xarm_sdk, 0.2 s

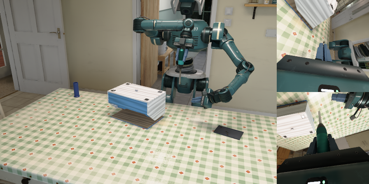R 438 32 405, 43 -10 -90, 21 98 0, 34. L 437 127 155, -38 -83 -41, -77 3 64, 2. Base. Camera 1869 270 757, -88 -31 -36, -33 94 0
right.set_servo_cartesian([437.8, 31.5, 405.4, -179.9, 26.4, 167.7])
right.set_gripper_position(259)
left.set_servo_cartesian([437.1, 127.0, 155.2, 122.7, -40.5, -47.2])
left.set_gripper_position(15)
base.move(0.0, 0.0, 0.0)

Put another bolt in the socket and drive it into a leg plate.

right.set_servo_cartesian([433.2, 59.6, 401.4, -180.1, 26.4, 167.6])
right.set_gripper_position(8)
left.set_servo_cartesian([430.7, 110.2, 168.0, 126.1, -60.7, -57.5])
left.set_gripper_position(31)
base.move(0.0, -0.2, 0.0)
